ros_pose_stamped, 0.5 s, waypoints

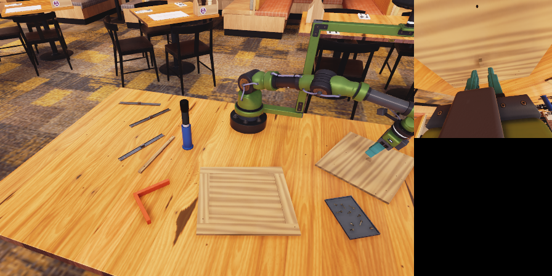R 132 495 56, -19 -36 -92, 88 -48 1, 24. Camera 1059 164 720, -75 -26 -60, -31 95 -2
pose: {position: {x: 0.1318, y: 0.4953, z: 0.0562}, orientation: {x: 0.842, y: 0.498, z: -0.175, w: 0.107}}
gripper: {position: 0.0239}

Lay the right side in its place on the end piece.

pose: {position: {x: 0.1314, y: 0.4964, z: 0.0264}, orientation: {x: 0.840, y: 0.500, z: -0.179, w: 0.108}}
